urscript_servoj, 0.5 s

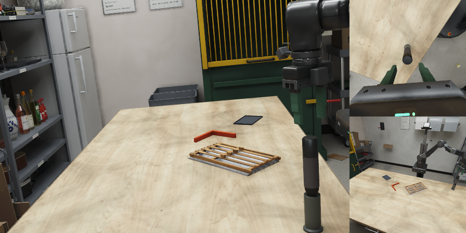R joints -64 54 40 1 85 121, 413 584 1050, -2 2 -100, -84 -55 0, 60. Torso joints 479. Base. Camera 612 1558 1312, 11 -97 -24, -99 -9 -11
servoj([-1.1150, 0.9474, 0.6928, 0.0180, 1.4866, 2.1071])
rq_move(116)
set_torso([0.479])
set_base([0.000, 0.000, 0.0000])

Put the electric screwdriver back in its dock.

halt
